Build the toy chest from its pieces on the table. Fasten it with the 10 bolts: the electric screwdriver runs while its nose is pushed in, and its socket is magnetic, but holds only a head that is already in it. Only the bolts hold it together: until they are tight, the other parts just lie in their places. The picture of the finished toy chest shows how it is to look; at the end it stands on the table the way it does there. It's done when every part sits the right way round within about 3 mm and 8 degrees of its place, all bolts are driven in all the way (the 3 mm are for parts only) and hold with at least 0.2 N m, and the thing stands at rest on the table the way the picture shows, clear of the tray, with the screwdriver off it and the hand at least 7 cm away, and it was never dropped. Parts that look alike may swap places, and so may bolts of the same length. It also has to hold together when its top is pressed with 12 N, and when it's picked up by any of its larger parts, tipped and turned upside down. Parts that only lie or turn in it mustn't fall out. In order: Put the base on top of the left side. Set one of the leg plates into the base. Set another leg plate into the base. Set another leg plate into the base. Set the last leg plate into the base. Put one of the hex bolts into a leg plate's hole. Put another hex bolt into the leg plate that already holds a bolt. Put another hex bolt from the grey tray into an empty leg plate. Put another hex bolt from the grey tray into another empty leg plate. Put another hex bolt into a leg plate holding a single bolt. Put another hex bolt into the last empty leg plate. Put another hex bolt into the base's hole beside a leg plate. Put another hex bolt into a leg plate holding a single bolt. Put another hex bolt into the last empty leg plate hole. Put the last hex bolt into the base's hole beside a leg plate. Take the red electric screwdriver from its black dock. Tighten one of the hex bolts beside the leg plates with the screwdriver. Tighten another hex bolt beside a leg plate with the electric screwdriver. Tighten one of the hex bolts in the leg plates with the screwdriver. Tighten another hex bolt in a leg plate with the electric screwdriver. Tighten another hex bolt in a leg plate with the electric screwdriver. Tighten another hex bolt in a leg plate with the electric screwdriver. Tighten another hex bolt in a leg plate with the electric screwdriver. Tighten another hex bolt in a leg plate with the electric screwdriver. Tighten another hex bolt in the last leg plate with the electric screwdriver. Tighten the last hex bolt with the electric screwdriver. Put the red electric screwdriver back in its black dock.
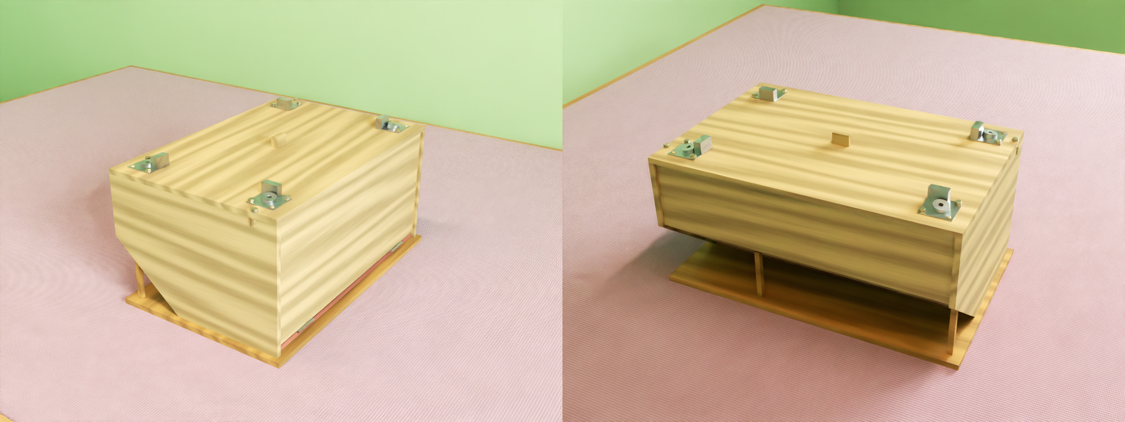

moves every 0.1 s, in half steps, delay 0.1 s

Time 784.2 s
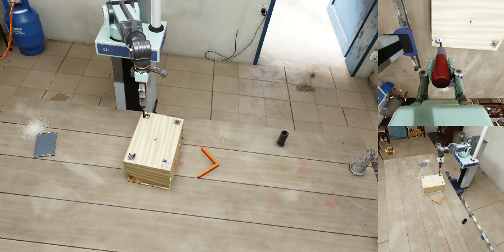C549 R468756516498600501491501400031e460704537

R503508500
hold
R501510502
hold
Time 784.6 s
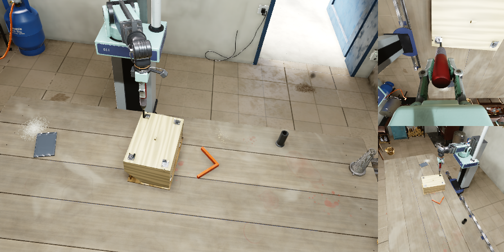C549 R468756516498600501492501400031e460704537

hold
hold
hold
hold
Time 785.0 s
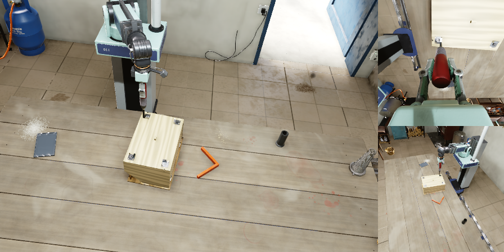C549 R468756516498600501491500400031e460704537

hold
hold
hold
hold
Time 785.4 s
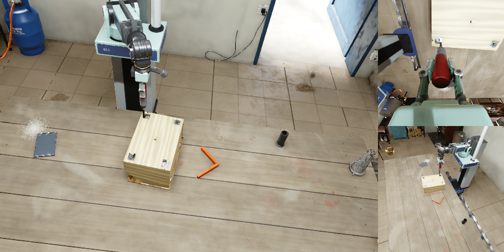C549 R468756516498600501491500400031e460704537

hold
hold
hold
hold
hold
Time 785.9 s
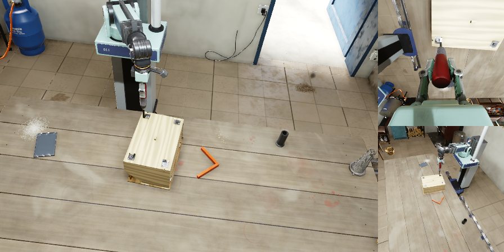C549 R468756516498600501491500400031e460704537

hold
hold
hold
hold
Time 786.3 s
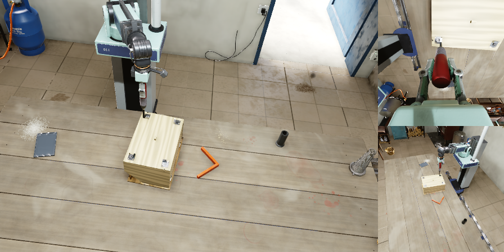C549 R468756516498600501491500400031e460704537

hold
hold
hold
hold
hold
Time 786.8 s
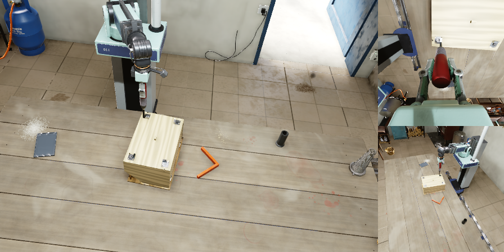C549 R468756516498600501491500400031e460704537

hold
hold
hold
hold
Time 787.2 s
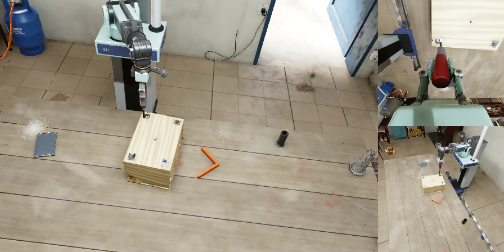C549 R468756516498600501491500400031e460704537

hold
hold
hold
hold
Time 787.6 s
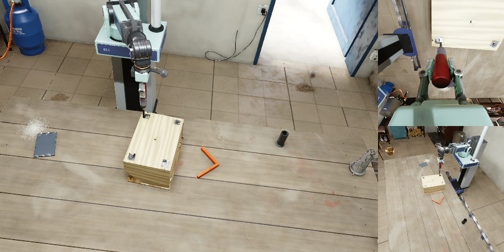C549 R468756516498600501491500400031e460704537

hold
hold
hold
hold
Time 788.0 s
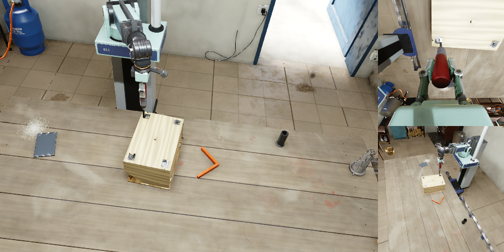C549 R468756516498600501491500400031e460704537

hold
hold
hold
hold
hold
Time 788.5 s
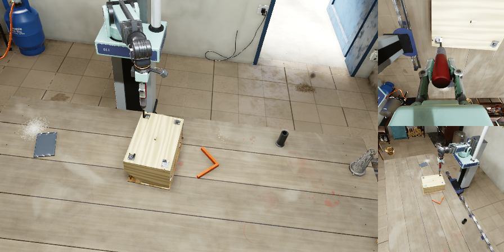C549 R468756516498600501491500400031e460704537

hold
hold
hold
hold
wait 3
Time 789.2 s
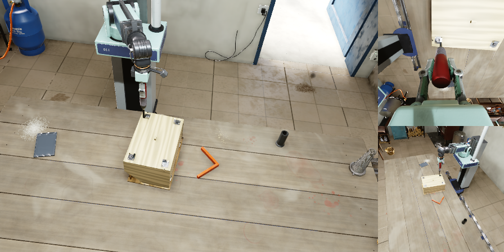C549 R468756516498600501491500400031e460704537

hold
hold
hold
hold
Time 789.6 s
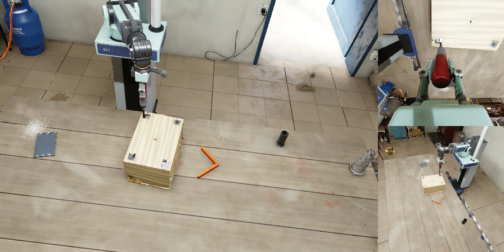C549 R468756516498600501491500400031e460704537

hold
hold
hold
hold
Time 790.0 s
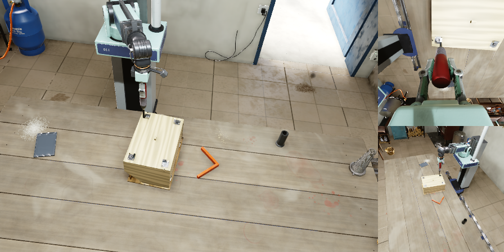C549 R468756516498600501491500400031e460704537

hold
hold
hold
hold
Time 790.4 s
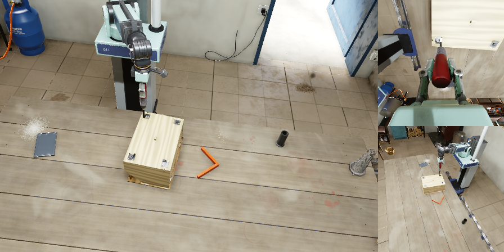C549 R468756516498600501491500400031e460704537

hold
hold
hold
hold
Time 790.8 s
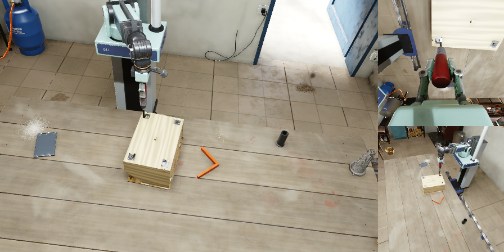C549 R468756516498600501491500400031e460704537

hold
hold
hold
hold
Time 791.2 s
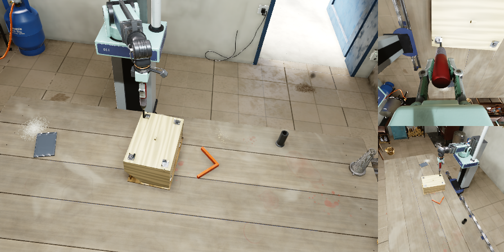C549 R468756516498600501491500400031e460704537

hold
hold
R500506500
R499490498
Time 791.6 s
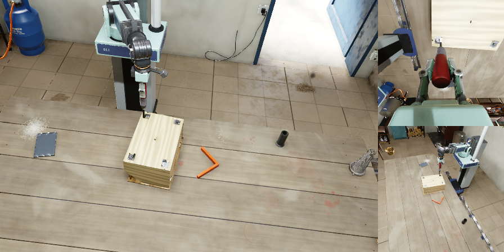C549 R468756516498600501491500400031e460704537

R499472491
R496454466
R491444435
R485448407
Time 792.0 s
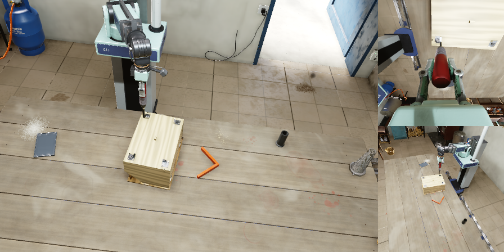C549 R468752513498600501491501400031e460699532

R484462388
R483474380
R484480378
R482486375
